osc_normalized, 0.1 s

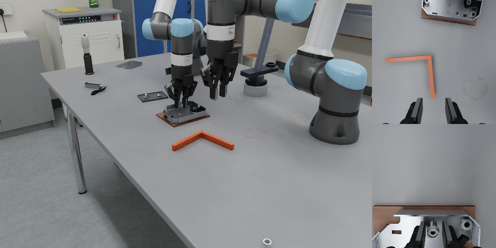R 374 -11 41, 1 -4 -100, -100 -1 -1, 23. L 407 246 171, 0 0 -100, -99 -14 0, 32. Camera 982 944 498, -50 -75 -44, -83 55 -1

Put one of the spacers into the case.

[0.000, 0.010, 0.006, -0.067, 0.000, 0.000, 0.46, 0.000, 0.000, 0.000, 0.000, 0.000, 0.000, 0.25]
